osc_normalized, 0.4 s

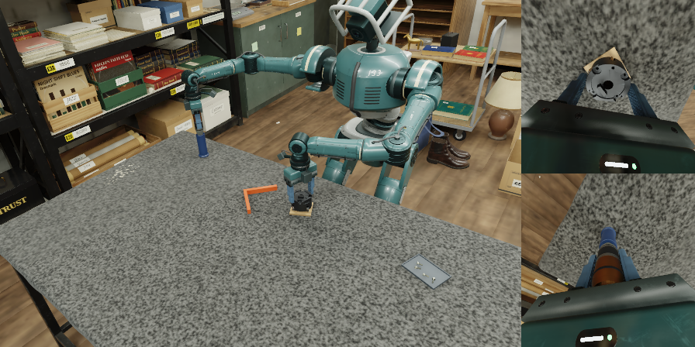R 383 -619 920, -1 0 -100, 58 81 -1, 38. L 466 -21 825, -1 1 -100, -94 34 1, 74. Base. Camera 1412 636 1671, -63 -56 -54, -63 78 -7

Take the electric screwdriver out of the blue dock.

[0.000, 0.000, 0.022, 0.000, 0.000, 0.000, 1.00, -0.005, 0.002, 0.000, 0.000, 0.000, 0.000, -0.16, 0.000, 0.000, 0.000]
